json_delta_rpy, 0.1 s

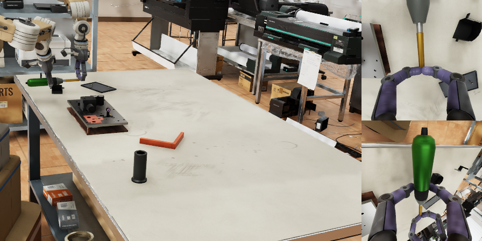R 303 116 854, -2 55 -83, -43 75 50, 27, tips 0 -22 145, 0 21 146. L 423 187 845, 0 0 -100, -49 87 0, 0, tips 0 7 129, 0 -6 130. Base. Camera 833 -2004 1457, 2 94 -33, 100 1 8

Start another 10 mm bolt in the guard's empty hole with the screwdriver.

{"right": {"grip": 0.10}, "left": {"grip": 0.03, "thumb": {"thumb_x": 0.0, "thumb_y": 2.1, "thumb_z": 0.1}, "index": {"index_x": 0.0, "index_y": -2.1, "index_z": 0.0}}}
